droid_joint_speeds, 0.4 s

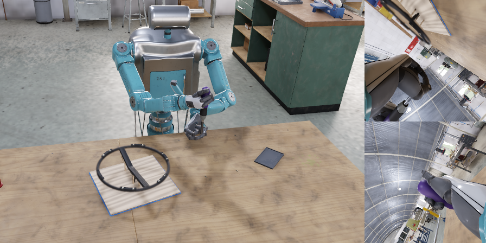R joints 65 -10 -16 66 86 -27 36, 693 78 405, 2 92 39, 100 -4 5, 0, tips 67 95 78, 21 31 75, 5 28 63. L joints 55 12 -52 89 -22 -35 -39, 701 25 195, 97 24 7, -25 96 12, 0, tips 18 -42 106, 19 -52 107, 7 -45 63. Torso joints 220. Base. Camera 1969 -443 1093, -82 24 -52, 25 97 5

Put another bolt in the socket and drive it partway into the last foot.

[-0.01, 0.00, -0.02, 0.03, -0.04, 0.01, 0.04, 1.00, 0.000, 0.000, 0.000, 0.000, 0.000, 0.000, 0.000, 0.000, 0.000, -0.01, 0.02, 0.00, 0.04, 0.00, -0.01, 0.00, 1.00, 0.000, 0.000, 0.000, 0.000, 0.000, 0.000, 0.000, 0.000, 0.000, 0.000, 0.149, -0.142, -0.001]
